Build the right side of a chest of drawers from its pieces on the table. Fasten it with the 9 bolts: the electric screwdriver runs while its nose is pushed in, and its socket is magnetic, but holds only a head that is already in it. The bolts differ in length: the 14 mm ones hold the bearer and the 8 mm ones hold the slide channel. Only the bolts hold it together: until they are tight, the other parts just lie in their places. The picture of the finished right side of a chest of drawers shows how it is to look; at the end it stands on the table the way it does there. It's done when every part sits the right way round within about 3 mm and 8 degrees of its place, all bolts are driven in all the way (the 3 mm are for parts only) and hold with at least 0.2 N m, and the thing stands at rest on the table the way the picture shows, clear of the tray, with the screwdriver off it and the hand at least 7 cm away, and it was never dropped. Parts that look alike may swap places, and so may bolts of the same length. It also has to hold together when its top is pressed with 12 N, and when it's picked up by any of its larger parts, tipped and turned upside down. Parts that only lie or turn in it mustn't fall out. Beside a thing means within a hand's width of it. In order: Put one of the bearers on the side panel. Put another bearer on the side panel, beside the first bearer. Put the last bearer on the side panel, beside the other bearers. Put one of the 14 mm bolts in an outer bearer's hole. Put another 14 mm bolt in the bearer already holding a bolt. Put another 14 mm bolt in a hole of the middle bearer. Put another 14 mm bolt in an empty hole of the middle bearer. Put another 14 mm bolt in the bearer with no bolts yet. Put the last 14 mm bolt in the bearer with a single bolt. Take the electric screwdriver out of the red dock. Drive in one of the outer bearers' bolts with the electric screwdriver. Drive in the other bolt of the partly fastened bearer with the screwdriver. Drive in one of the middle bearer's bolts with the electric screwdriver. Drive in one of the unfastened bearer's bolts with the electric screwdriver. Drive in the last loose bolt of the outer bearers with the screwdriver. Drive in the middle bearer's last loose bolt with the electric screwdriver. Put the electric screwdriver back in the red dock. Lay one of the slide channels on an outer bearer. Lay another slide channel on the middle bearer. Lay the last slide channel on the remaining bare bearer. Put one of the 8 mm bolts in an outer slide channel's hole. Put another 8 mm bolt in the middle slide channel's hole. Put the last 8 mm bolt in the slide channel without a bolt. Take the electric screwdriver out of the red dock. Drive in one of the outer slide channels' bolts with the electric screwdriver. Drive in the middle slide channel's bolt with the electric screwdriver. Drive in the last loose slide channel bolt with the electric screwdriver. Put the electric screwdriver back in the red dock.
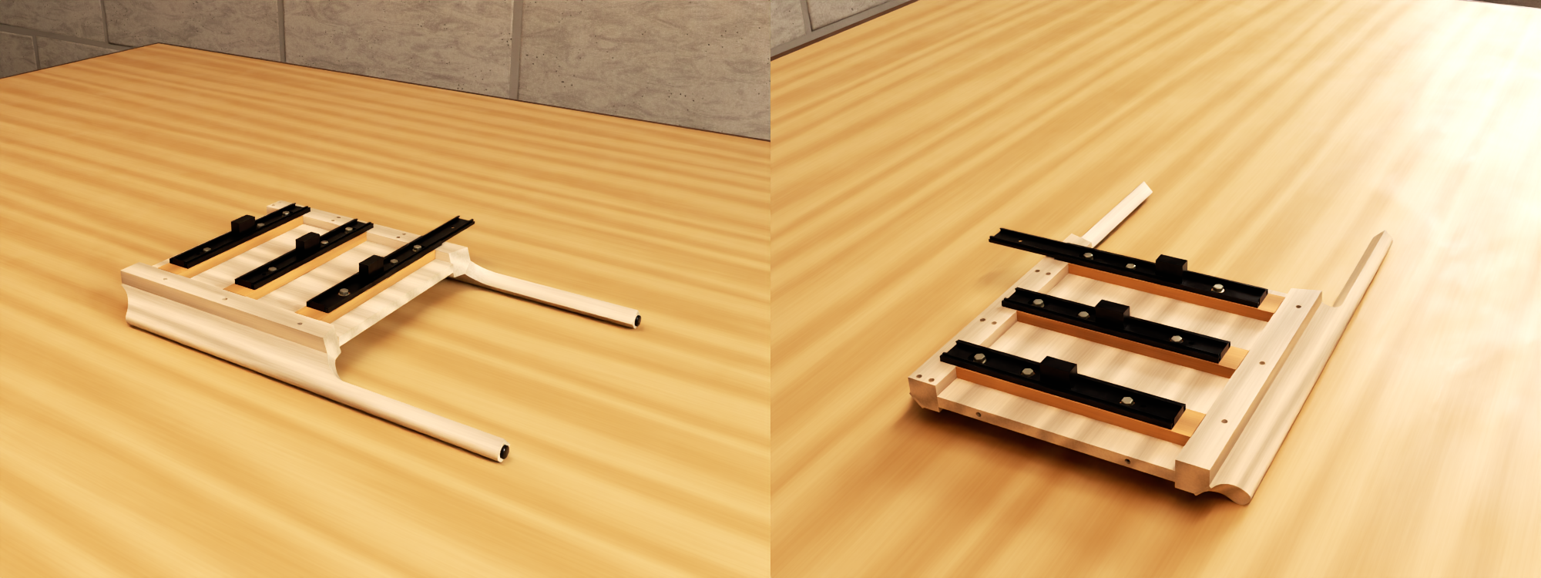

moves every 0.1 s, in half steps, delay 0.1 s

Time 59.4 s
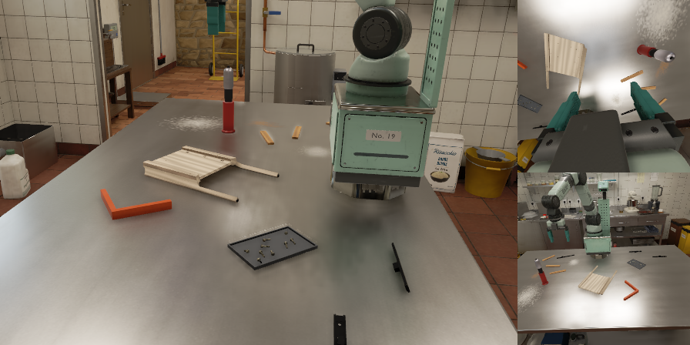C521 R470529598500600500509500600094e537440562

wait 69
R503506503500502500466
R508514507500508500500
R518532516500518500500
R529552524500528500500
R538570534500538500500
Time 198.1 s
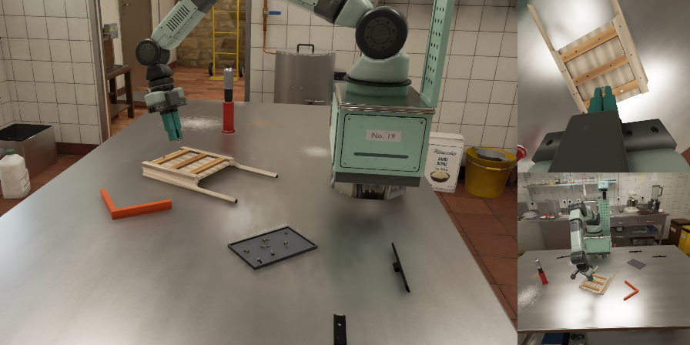C521 R446597557528594479434503425006e492489567

R492514525496480500500
R497506512
hold
hold
hold
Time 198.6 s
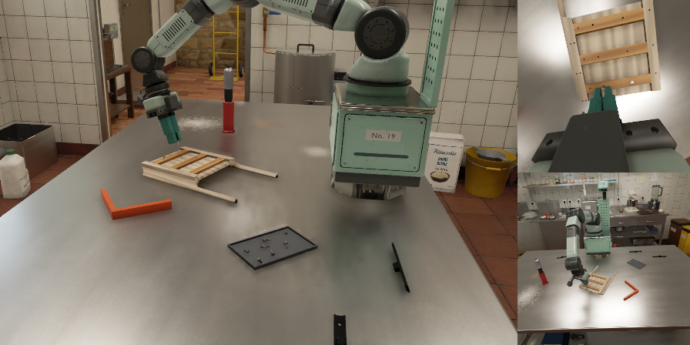C521 R444601564532593482449500414006e491497570

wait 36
R500502500
R500506500
R500510500
R499512502
R499512502
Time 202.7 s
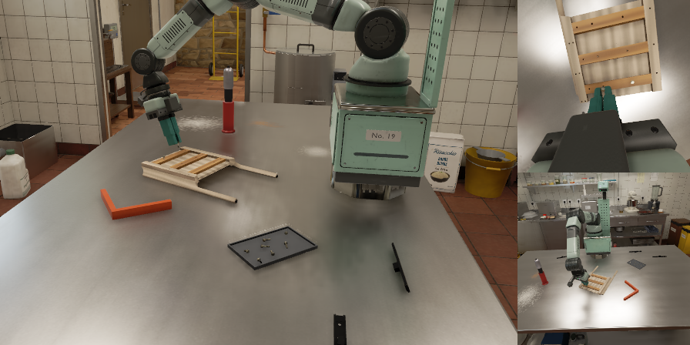C521 R444602564532593482449500414006e491497570

R500512500
R500512500
R500510500
R500510500
R500508500
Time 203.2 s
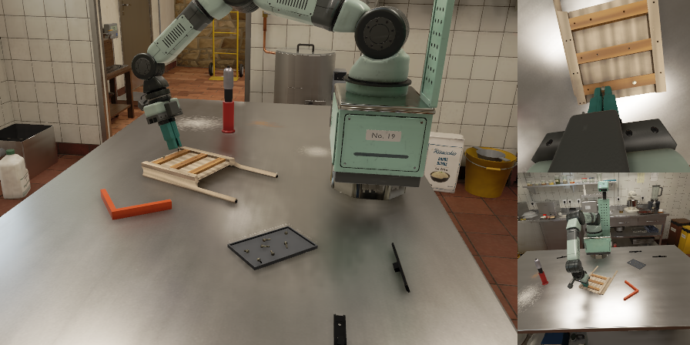C521 R444605564531593482449500414006e490500570

R500508500
R500506500
R500508500
R500508500
R500508500
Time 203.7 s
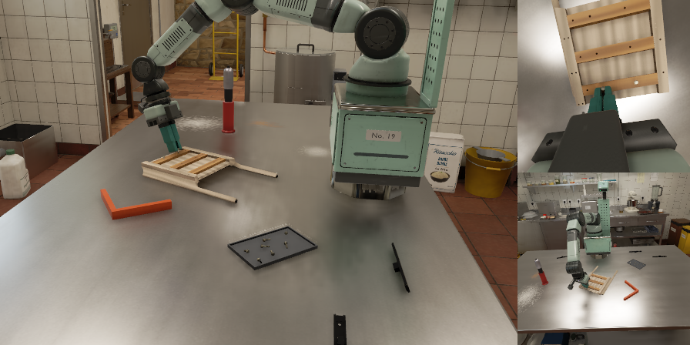C521 R444607564532593482449500414006e490501570

R500508500
R500508500
R500500500
hold
hold
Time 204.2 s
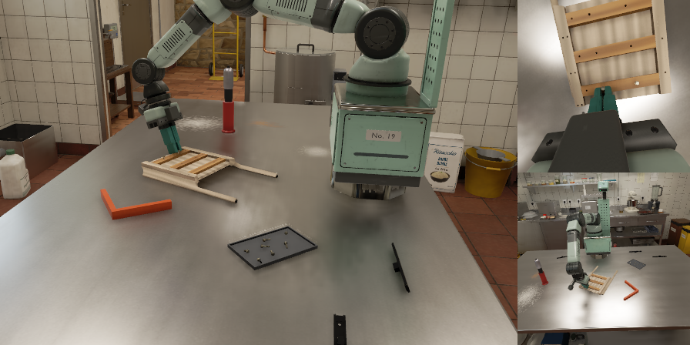C521 R444608564532593482449500414006e489502570

hold
hold
hold
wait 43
R500500500500500500507
hold
